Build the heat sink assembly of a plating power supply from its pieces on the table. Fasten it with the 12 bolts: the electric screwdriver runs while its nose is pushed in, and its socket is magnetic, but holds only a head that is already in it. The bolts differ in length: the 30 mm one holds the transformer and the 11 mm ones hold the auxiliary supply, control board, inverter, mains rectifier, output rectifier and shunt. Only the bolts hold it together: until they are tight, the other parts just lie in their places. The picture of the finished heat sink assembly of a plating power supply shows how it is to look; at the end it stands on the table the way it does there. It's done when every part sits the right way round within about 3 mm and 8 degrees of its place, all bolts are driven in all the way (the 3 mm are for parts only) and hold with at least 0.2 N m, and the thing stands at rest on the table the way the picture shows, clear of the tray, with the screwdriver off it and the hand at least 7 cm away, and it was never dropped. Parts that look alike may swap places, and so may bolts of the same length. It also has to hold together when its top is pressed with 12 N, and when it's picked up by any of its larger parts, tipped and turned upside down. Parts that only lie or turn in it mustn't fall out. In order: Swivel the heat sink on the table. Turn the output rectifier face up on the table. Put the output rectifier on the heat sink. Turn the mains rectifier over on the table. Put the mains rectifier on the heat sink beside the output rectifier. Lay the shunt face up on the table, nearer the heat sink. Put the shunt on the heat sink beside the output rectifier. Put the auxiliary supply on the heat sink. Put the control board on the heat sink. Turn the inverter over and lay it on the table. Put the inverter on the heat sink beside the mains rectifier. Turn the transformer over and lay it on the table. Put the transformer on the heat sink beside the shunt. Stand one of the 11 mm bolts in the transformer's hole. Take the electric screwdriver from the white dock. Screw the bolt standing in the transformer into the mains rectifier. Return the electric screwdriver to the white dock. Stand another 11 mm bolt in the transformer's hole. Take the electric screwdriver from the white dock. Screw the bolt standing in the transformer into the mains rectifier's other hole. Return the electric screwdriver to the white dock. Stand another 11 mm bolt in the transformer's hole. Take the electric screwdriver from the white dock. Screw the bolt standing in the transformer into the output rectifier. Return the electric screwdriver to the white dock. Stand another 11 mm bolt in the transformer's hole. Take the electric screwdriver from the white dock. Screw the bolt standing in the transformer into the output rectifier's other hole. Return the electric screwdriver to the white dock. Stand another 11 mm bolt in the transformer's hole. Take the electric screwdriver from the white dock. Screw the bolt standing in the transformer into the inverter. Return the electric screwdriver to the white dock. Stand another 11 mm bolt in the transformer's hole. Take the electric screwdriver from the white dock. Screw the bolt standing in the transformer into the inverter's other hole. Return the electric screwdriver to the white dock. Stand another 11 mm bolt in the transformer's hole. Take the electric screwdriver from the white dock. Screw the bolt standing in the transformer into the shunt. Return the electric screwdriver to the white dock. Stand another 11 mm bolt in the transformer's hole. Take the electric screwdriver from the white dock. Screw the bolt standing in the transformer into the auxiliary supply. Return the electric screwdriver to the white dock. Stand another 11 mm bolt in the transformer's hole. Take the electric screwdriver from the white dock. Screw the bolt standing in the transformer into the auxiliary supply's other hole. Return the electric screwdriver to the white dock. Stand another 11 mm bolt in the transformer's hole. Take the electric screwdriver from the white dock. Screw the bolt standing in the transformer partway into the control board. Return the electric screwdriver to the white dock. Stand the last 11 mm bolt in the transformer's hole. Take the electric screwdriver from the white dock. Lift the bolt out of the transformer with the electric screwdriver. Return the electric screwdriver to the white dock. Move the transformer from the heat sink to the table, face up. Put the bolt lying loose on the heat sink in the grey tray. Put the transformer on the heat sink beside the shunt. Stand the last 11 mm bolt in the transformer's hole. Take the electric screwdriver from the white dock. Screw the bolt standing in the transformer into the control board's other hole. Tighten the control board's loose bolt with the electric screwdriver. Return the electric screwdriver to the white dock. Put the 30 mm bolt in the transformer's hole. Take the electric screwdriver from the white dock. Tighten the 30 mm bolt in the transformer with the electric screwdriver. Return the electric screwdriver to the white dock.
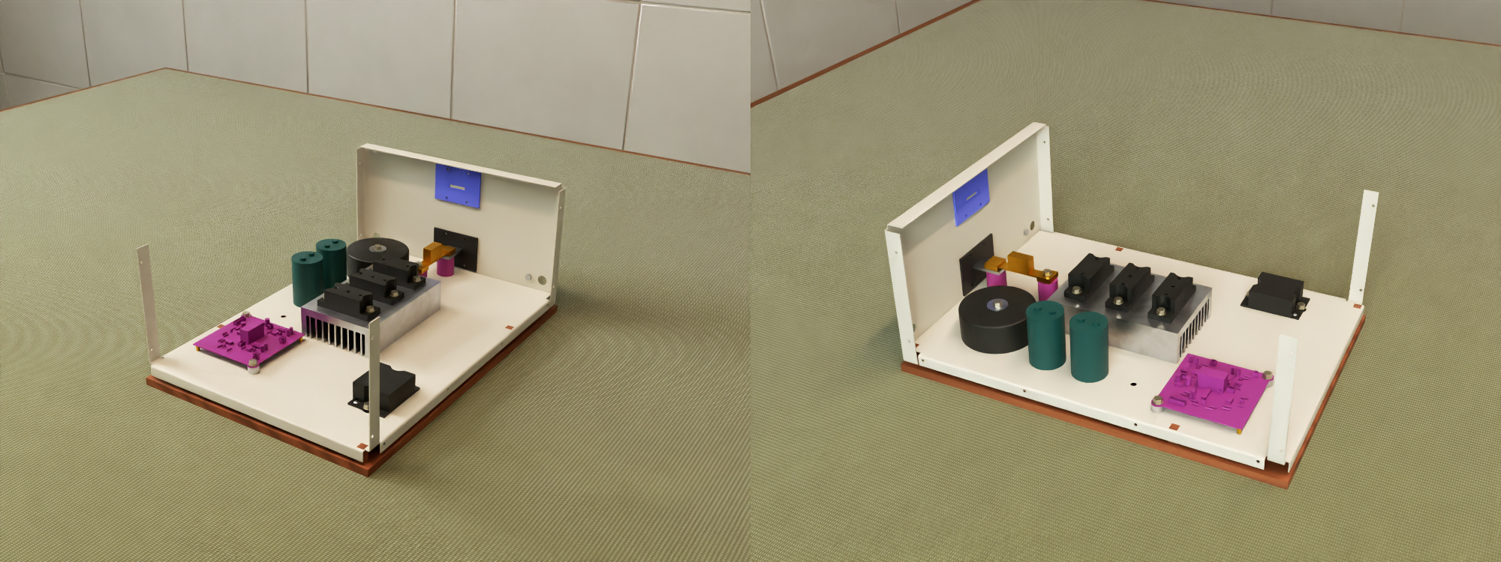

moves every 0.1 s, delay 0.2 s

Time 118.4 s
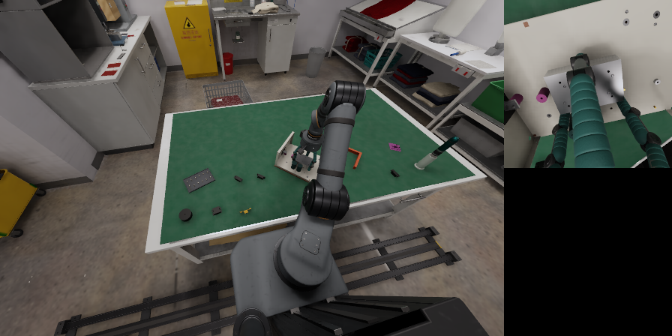C553 R574684401500600500600501496092e566566363

hold
hold
hold
hold
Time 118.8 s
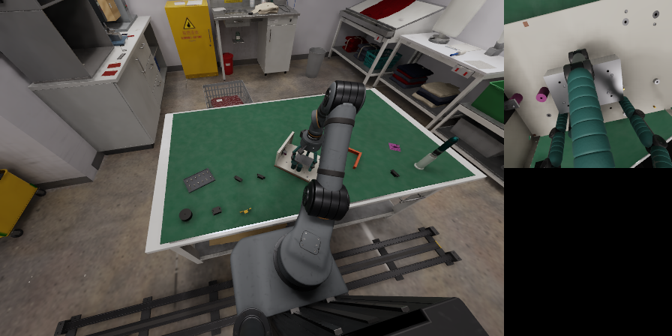C553 R574684401500600501600500496103e566566363

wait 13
R500498500
R500494500
R500488500
R499481500
R500474500
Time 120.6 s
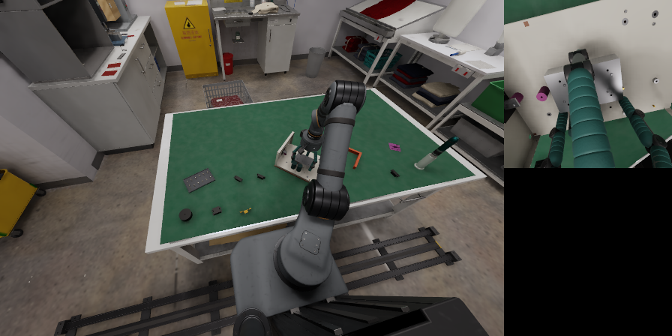C553 R574683401499600501600501496103e566565362

R500473500
R500479500
R500486500
hold
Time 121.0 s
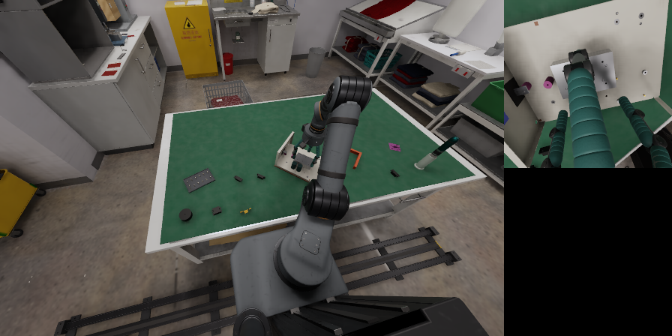C553 R574673401499600501600501496103e565559358

hold
hold
R500500500
hold
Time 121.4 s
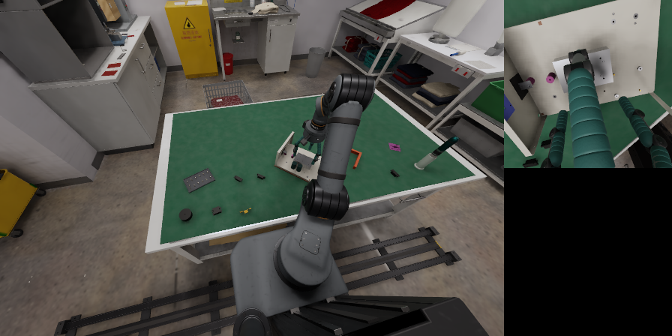C553 R574669401499600501600501496103e565558356

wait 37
R499497500500500500477
R497492499
R493484498
R488475496
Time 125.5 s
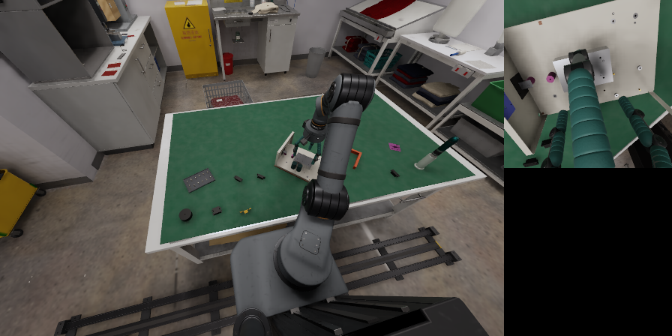C553 R573668401499600501600501496099e565558356

R482470494
R476470492
R469477490
R462487487
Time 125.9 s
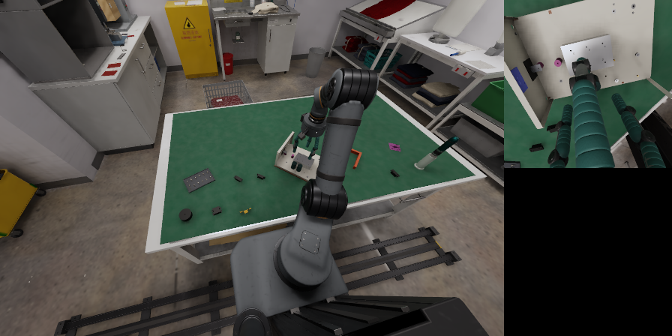C553 R567657399499600501600501496080e561552350

R457495485
R454499485499500500500
R452500485
R452500486499500500500
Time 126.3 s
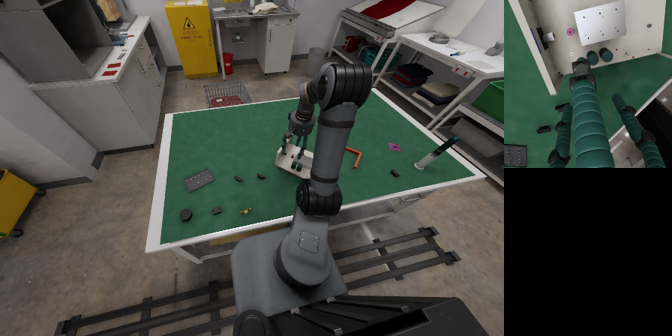C553 R550652393500600501600500496080e551547343

R453500485
R455503485
R459510486
R466520488
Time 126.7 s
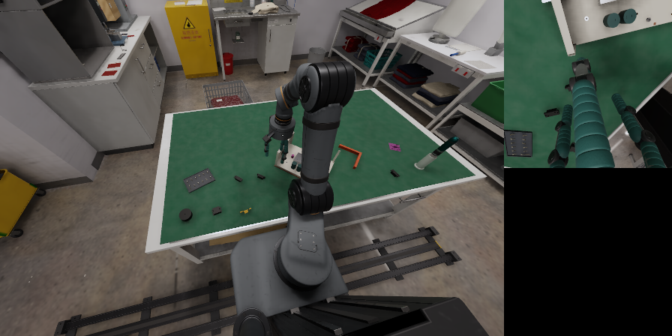C553 R529652386500600500600500495080e540545339

R473528491
R480533493
R486531495
R492522497
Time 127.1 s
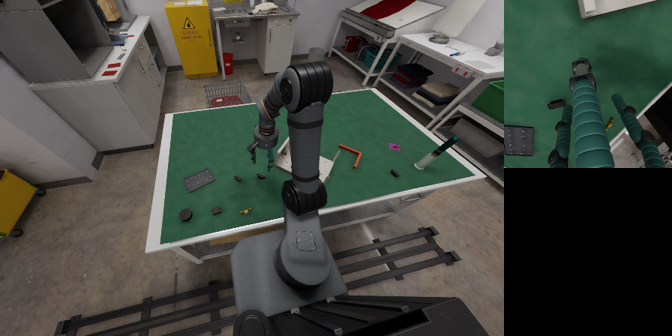C553 R516662382501600500600499495080e530546341

R496512499500500501500
R499505499
hold
hold
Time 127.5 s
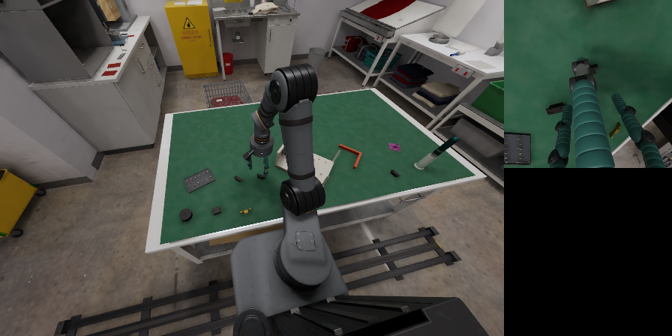C553 R512670380500600499600500495080e525550347

hold
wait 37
R500500500500499500491
R500501500500496500500
R500502499500492500500
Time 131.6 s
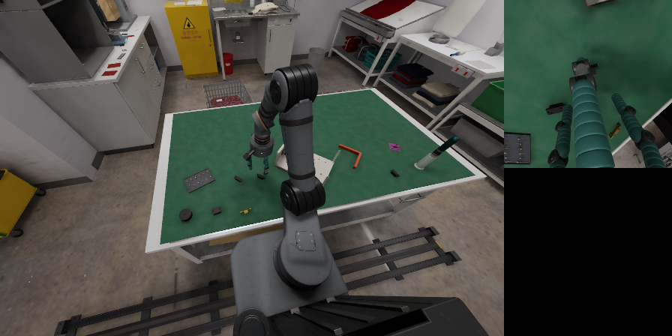C553 R512671380500600499600500495080e525550347

R500503499500484500500
R500505498500476500500
R500506498500470500500
R500507497500466500500
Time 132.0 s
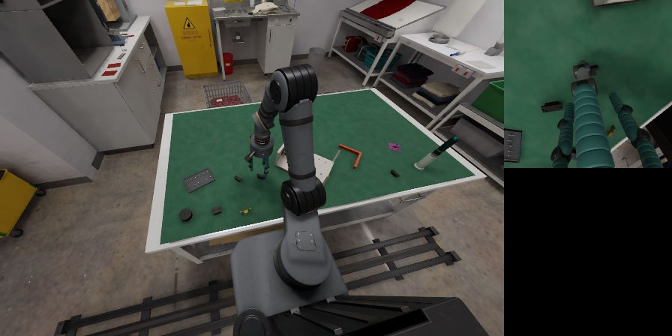C553 R512671380500600499600500509071e525550348

R500507497500464500500
R500507497500465500500
R500506498500468500500
R500506497500472500500
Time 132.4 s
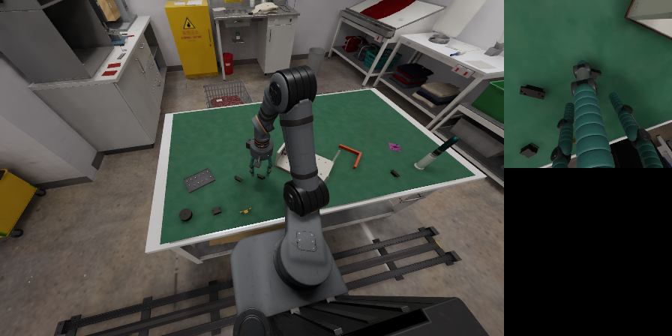C553 R512674379500600500583500556071e525551349

R500504498500479500500
R500503499500487500500
R500501500500494500500
hold
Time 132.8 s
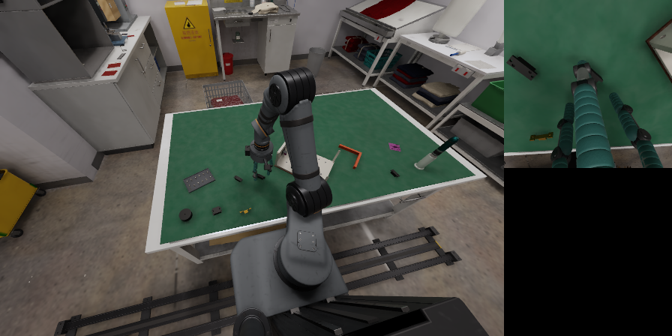C553 R512677378500600500552500585071e525553350

hold
hold
hold
hold
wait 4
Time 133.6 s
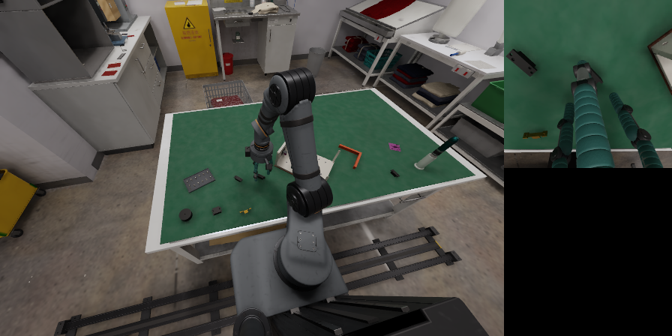C553 R512677378500600500548500588071e525553350

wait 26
R500503500
R500506500
R500511500
R499515500
R499515500
R500513500
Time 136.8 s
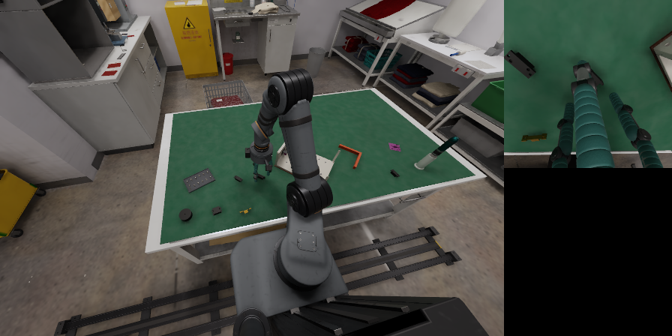C553 R512680378500600500548500588071e524554352

R500510499
R500506500500500500477
R500503500
hold
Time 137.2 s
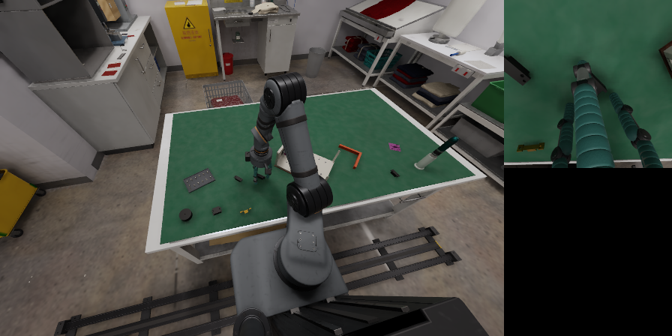C553 R512686378500600500548500588071e522558356

R500501500
hold
hold
hold
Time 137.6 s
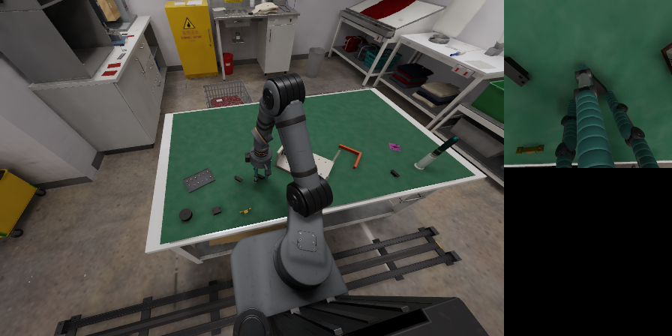C553 R512687378500600500547500588056e522559356

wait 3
R500500500
R500497500
R500494500500501500500
R500489500500503500500
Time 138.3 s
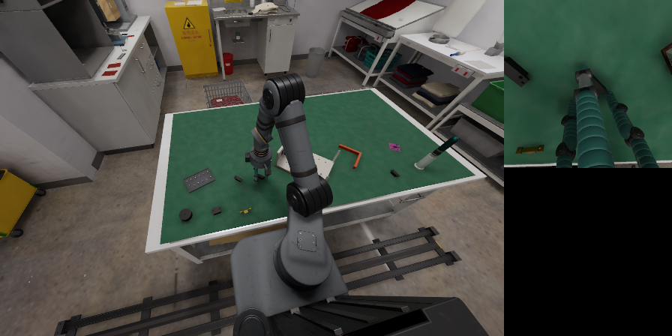C553 R512687378500600500547500588056e522559356

R501485500500506500500
R502486499499513500500
R504490498499521501500
R505495499500529501500
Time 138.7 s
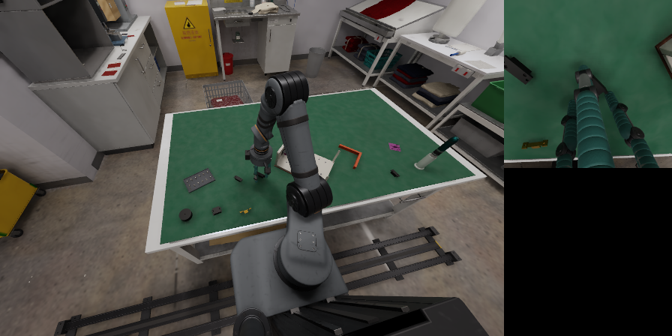C553 R512682378500600500552500586056e524556353

R506498499501535502500
R506499499502535506500
R505500499504533510500
R506500499504526512500
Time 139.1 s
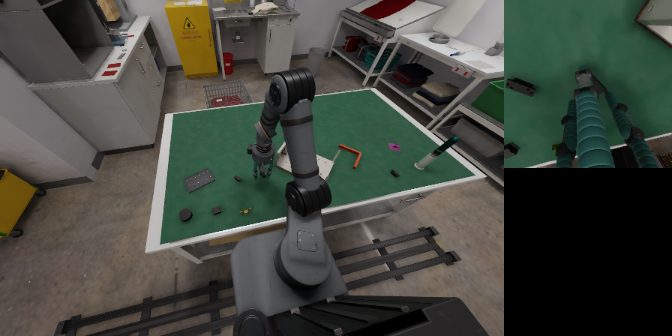C553 R514679377498600500582501557056e526553351

R506499499504519513500
R505498500504516514500
R503498499504516514500
R502498498503515516500
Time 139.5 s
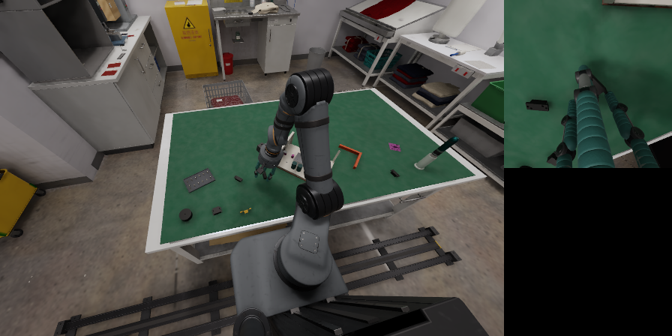C553 R516679377487599508597511522056e537553348

R501497498503514517500e535516470
R502497499503515518500
R503498499502517522500e530519476
R503497497502519528500e530522486
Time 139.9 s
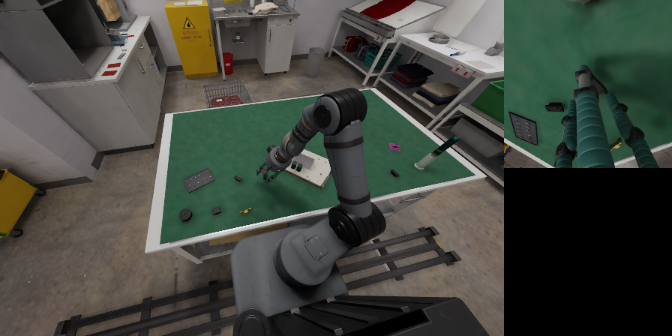C553 R518678377467592520594534497056e553558336

R503497500504518533500e532528500
R502497504505515534500e532537516
R499499507507510533500e529548526
R495500508510506530500e524558530
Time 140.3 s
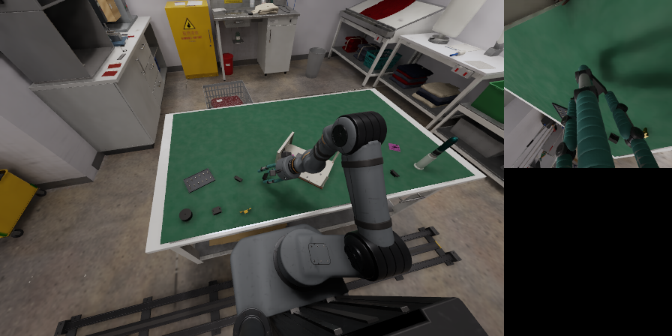C553 R519678376442574535570567475056e565569330

R492504508510503523500e515558527
R490509508508500516500
R492511506506500509500e501538514
R496512501503500504500
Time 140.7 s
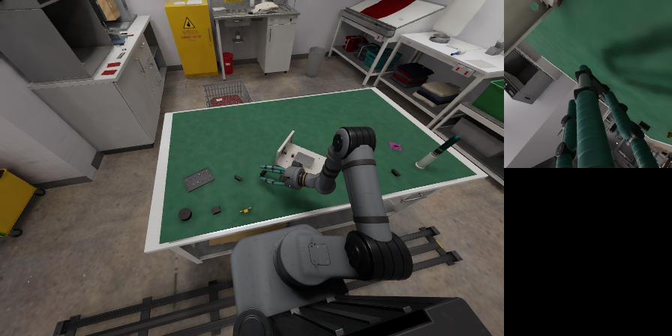C553 R518676379423540550534592478056e575587341

R497510500
R498506500e499508507
R499503500
R500502500500500500500
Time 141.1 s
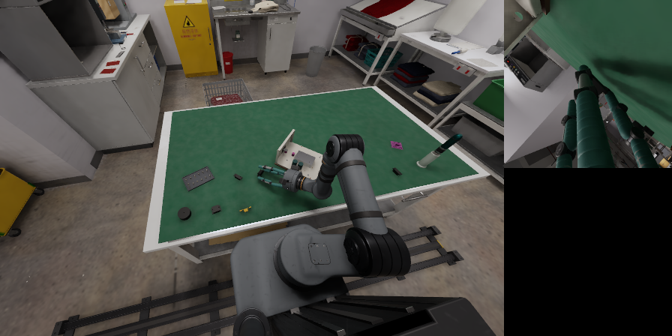C553 R516679381420531551525595483056e575598345

hold
hold
hold
hold
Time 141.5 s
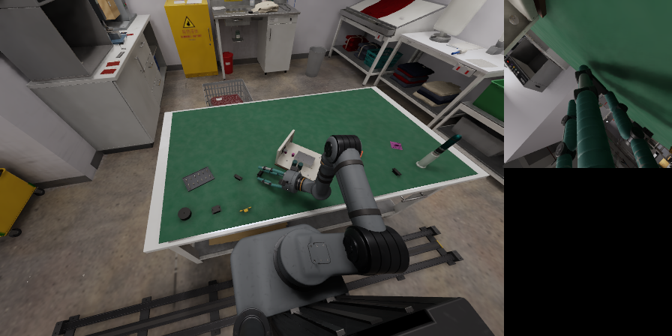C553 R516681381420530551525595483056e575600347

R500501500
Re500502504
R500502500
R500503500e500504506
R500503500
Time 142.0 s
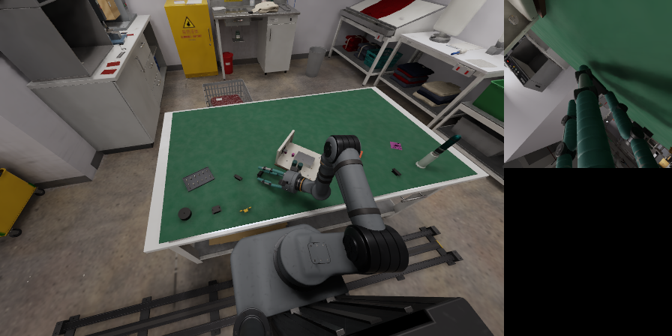C553 R516681381420530551525595483056e575600348

R500503500
R500503500
R500500500
hold
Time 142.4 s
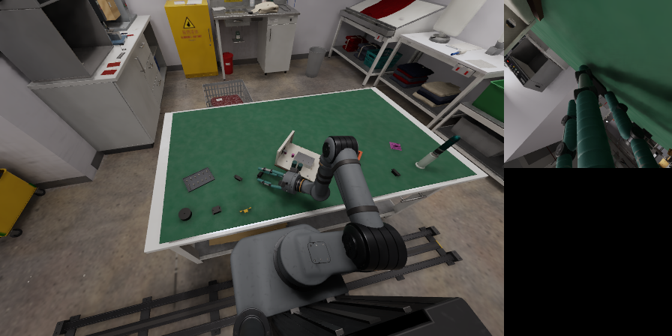C553 R516684381420530551525595484056e575603349

hold
hold
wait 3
R500500500500500500515
R501500500500500500510
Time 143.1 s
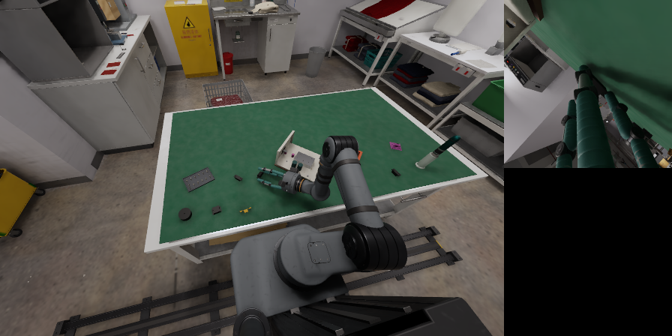C553 R516683381420530551525595483056e575602349

hold
hold
hold
hold
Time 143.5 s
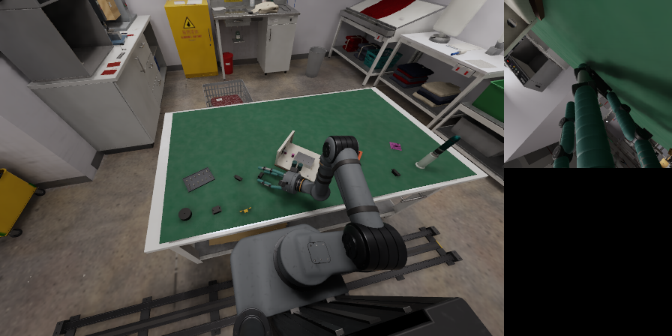C553 R516683381420530551525595483065e575602349

R500500499
hold
hold
R500499500
R500497500
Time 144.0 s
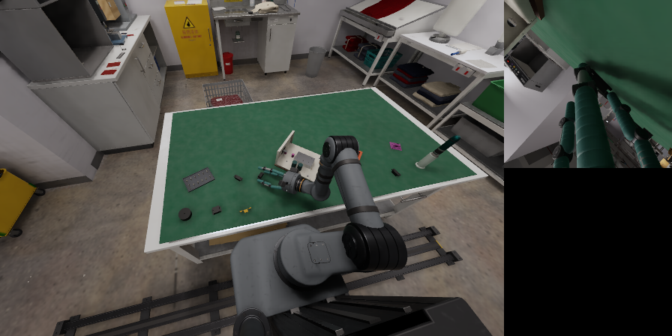C553 R516683381420530551525595483065e575602349

R500494500
R500491500
R500487500500500499500
R499486501497500495505
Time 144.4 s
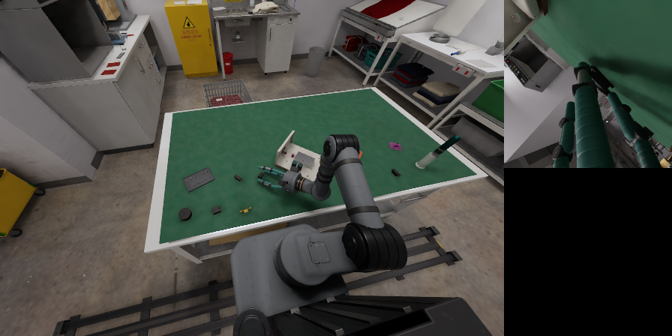C553 R516681381420530551525595483066e575601349

R497489502494500491500
R495493503491500486500
R494496503488499480500
R495499503485499476500
